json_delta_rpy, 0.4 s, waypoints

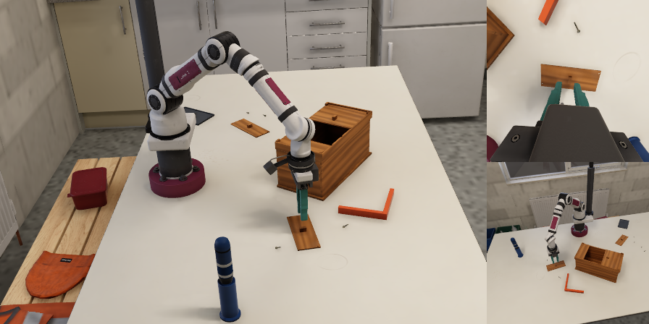R 376 -269 61, 0 1 -100, 20 -98 -1, 24. Camera 363 -1603 975, -8 87 -49, 100 5 -8

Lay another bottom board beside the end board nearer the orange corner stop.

{"arm": {"position": {"x": -2.4, "y": -5.1, "z": -14.4}, "rotation": {"roll": -0.4, "pitch": -0.1, "yaw": -1.0}}}
